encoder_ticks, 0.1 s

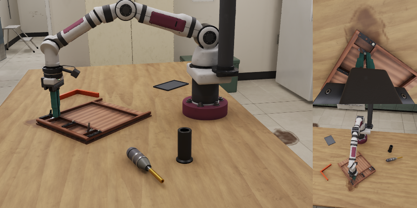R joints 1 65 55 -18 69 -1, 549 -4 795, 3 0 -100, -32 -95 -1, 6. Camera 360 1285 1254, -13 -94 -33, -99 14 -2
2055,2784,2674,1838,2831,2039,6

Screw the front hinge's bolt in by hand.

2055,2784,2674,1838,2831,2039,21
